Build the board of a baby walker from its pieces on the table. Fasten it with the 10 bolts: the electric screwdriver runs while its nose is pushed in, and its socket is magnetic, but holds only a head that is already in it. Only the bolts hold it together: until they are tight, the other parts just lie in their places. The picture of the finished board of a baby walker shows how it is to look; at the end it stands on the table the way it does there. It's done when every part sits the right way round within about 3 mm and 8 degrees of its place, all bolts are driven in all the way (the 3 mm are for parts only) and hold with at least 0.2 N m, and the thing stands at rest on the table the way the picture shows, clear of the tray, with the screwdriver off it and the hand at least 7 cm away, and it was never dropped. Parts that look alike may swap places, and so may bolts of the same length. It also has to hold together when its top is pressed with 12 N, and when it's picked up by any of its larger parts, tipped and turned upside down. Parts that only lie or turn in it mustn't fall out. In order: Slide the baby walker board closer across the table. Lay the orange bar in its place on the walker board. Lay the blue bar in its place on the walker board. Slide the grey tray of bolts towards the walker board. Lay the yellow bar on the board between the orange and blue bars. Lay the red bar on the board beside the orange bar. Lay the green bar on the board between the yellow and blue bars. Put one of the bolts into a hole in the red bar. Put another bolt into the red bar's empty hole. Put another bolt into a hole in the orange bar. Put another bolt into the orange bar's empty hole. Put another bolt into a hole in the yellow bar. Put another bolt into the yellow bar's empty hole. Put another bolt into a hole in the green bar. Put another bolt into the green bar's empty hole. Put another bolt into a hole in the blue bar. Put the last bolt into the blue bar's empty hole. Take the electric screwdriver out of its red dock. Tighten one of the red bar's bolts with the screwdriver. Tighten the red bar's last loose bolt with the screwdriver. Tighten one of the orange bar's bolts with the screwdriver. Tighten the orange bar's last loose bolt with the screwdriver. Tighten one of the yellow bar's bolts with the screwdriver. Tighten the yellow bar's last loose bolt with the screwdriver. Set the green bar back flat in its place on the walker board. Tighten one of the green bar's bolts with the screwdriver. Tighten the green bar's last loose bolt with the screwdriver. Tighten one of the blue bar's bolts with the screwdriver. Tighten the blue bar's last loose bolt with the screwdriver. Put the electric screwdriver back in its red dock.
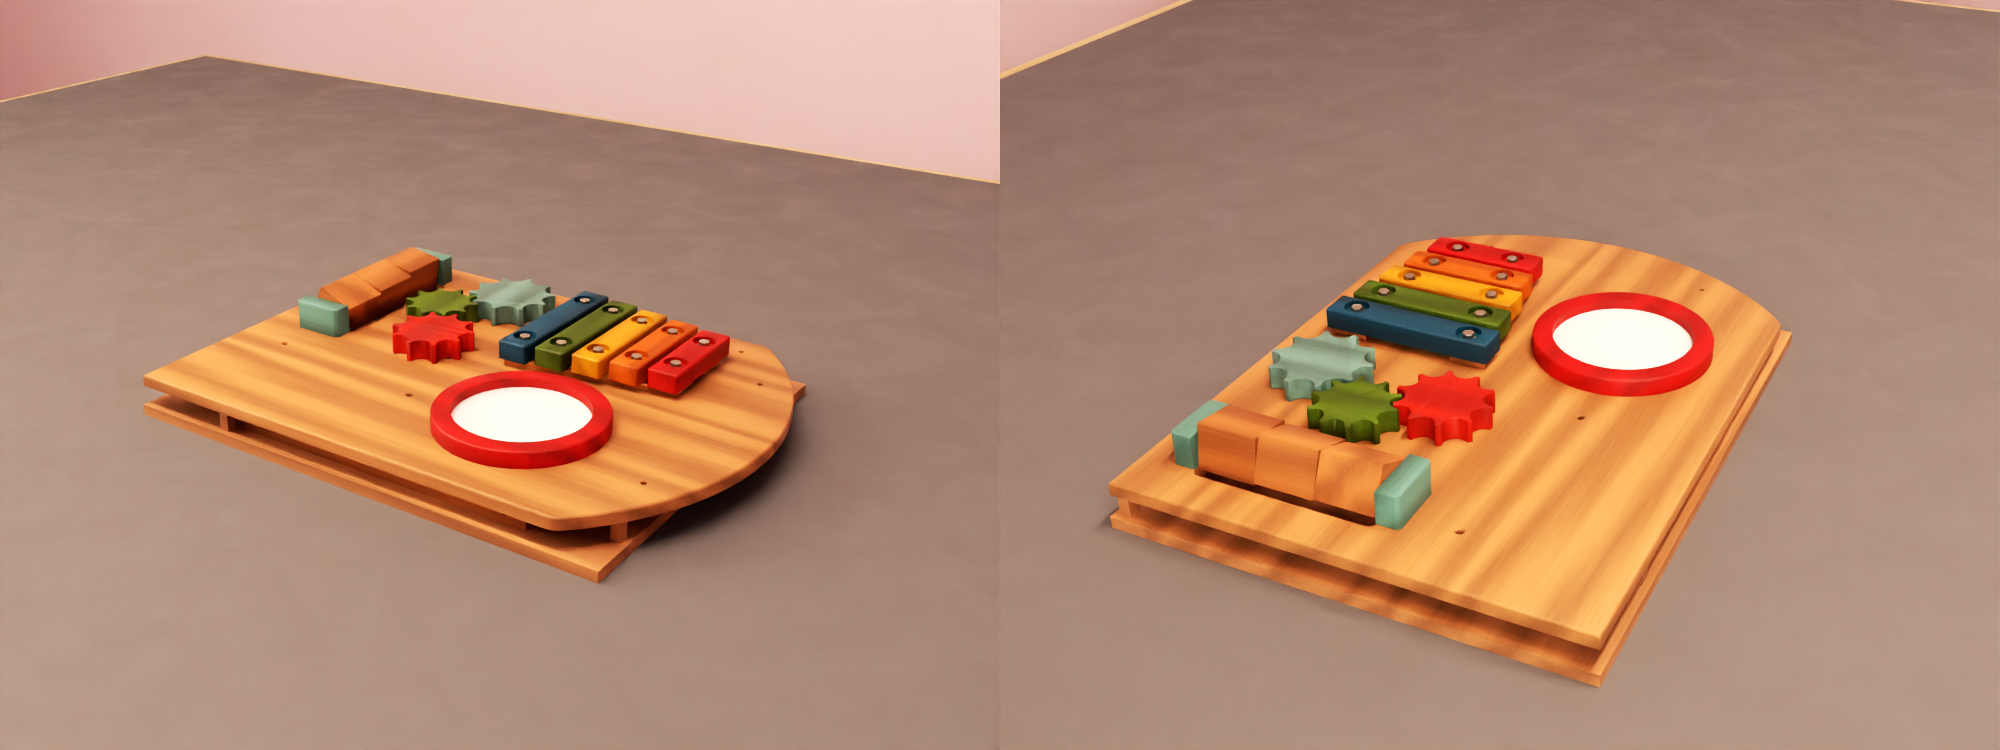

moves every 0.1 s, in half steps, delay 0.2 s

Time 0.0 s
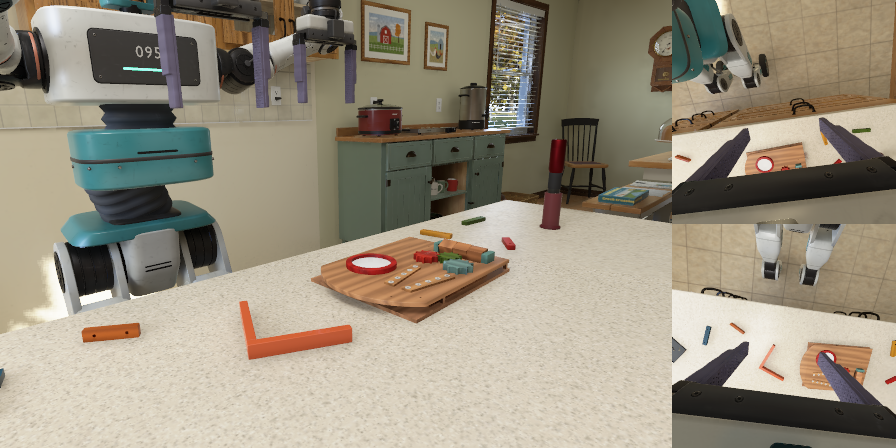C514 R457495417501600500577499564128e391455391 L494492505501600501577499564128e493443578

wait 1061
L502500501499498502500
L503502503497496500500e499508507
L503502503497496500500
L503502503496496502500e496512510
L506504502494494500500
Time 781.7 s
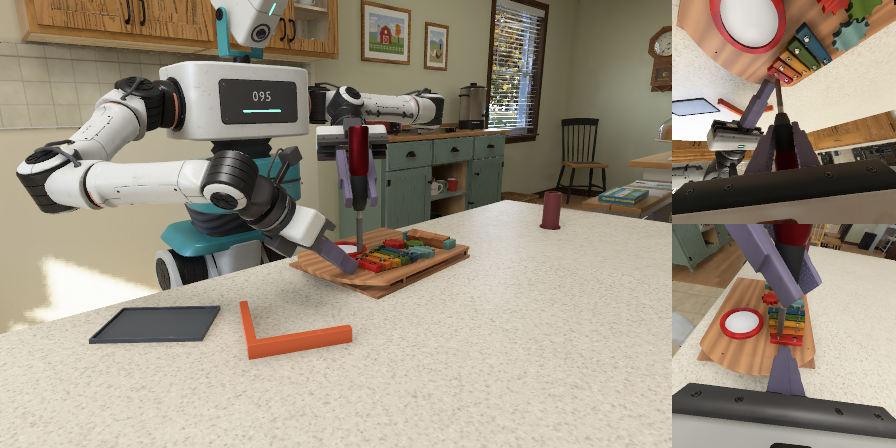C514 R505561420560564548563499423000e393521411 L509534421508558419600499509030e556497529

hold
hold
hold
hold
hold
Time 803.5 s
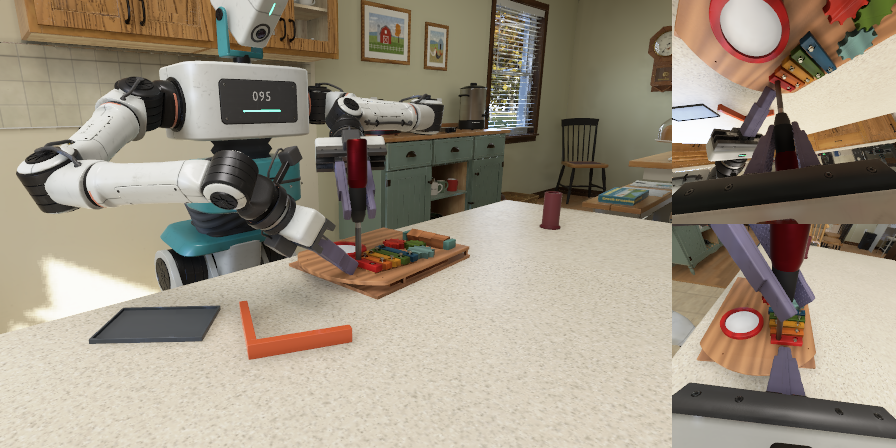C514 R505561420560564548563499423000e393521411 L508539421508558419600498509029e556501529

hold
hold
hold
hold
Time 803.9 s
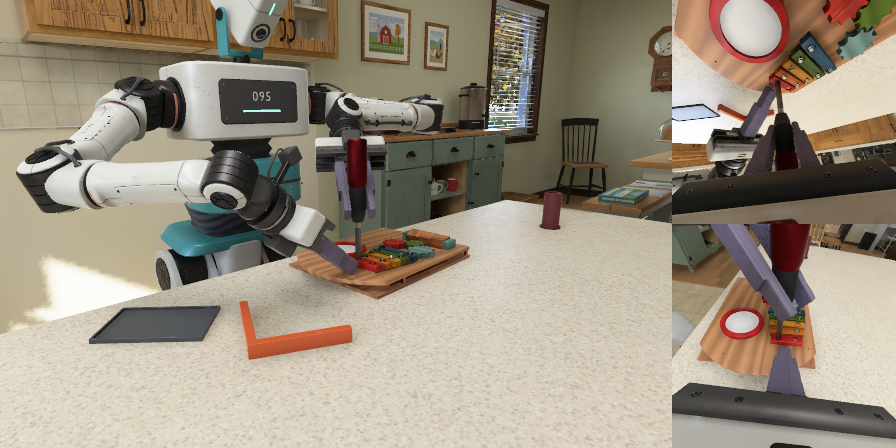C514 R505561420560564548563499423000e393521411 L508539421508558419600498509029e556501529

hold
hold
hold
hold
hold
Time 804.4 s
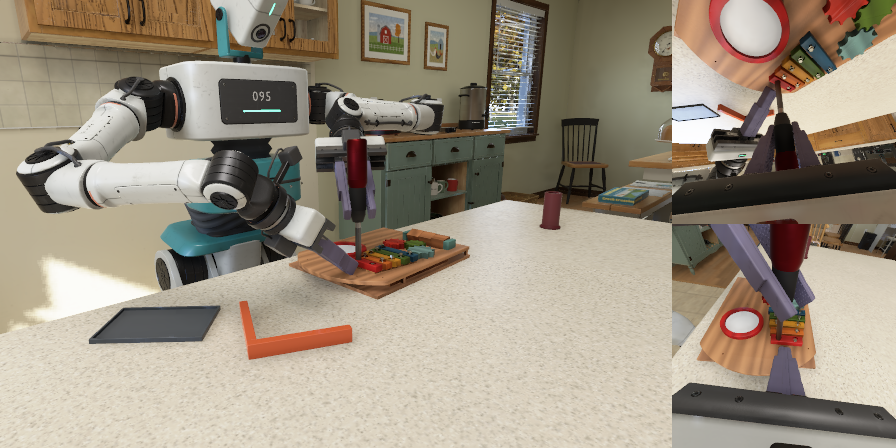C514 R505561420560564548563499423000e393521411 L508539421508558419600498509029e556501529

hold
hold
hold
hold
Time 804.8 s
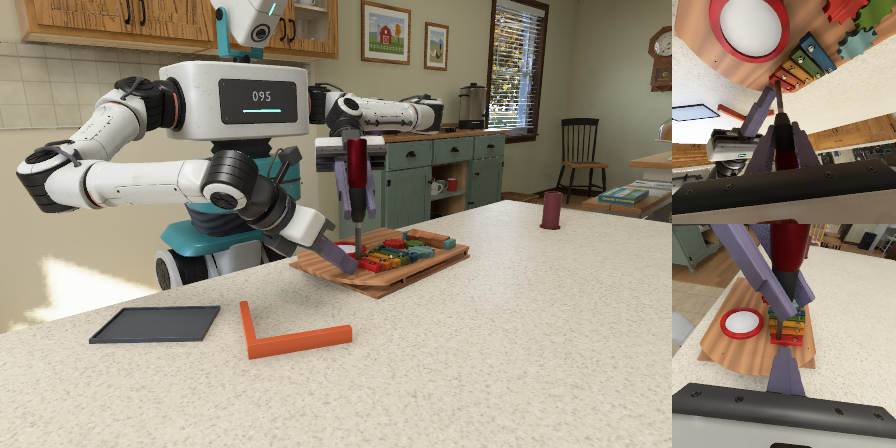C514 R505561420560564548563499423000e393521411 L508539421508558419600498509029e556501529

hold
hold
hold
hold
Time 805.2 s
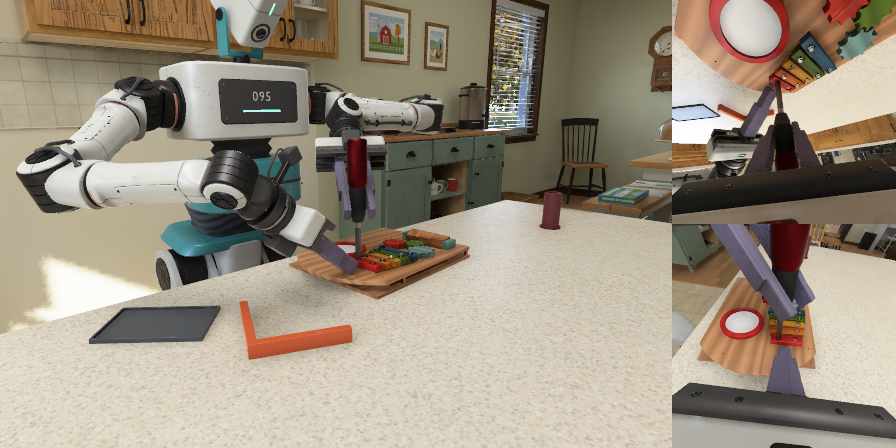C514 R505561420560564548563499423000e393521411 L508539421508558419600498509029e556501529

hold
hold
hold
hold
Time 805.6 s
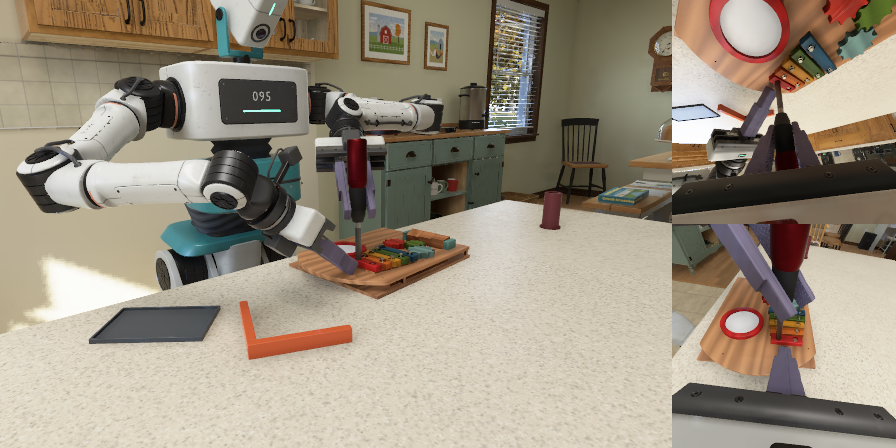C514 R505561420560564548563499423000e393521411 L508539421508558419600498509029e556501529

hold
hold
hold
hold
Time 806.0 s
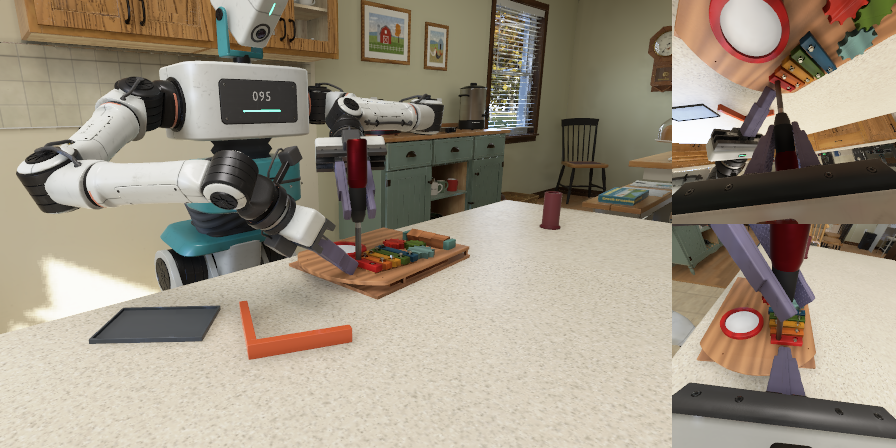C514 R505561420560564548563499423000e393521411 L508539421508558419600498509029e556501529

L500508500
L500500500
L500490500
L503480500e503480500
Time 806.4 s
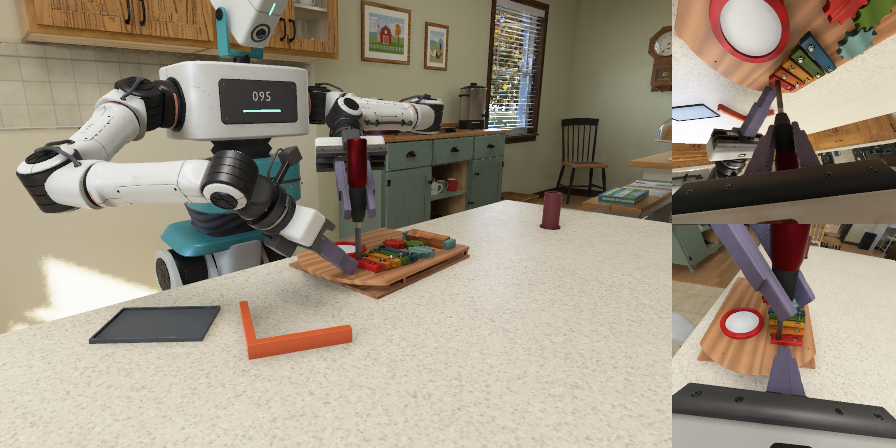C514 R505561420560564548563499423000e393521411 L508538421508558419600499509029e556500529

Re502496501 L508470497
L521474492
L533486489
L539496489
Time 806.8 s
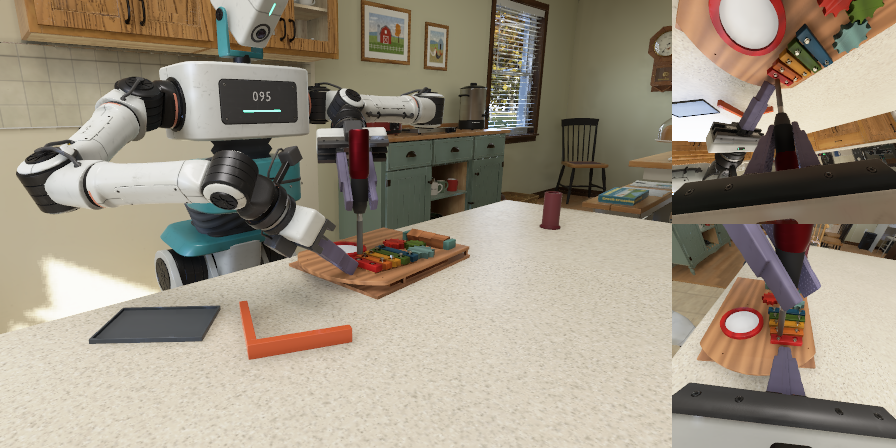C514 R505561420560564548563499423000e393520412 L511534420508559419600499509029e557496530

L536496489
L525500493
L515500498
hold
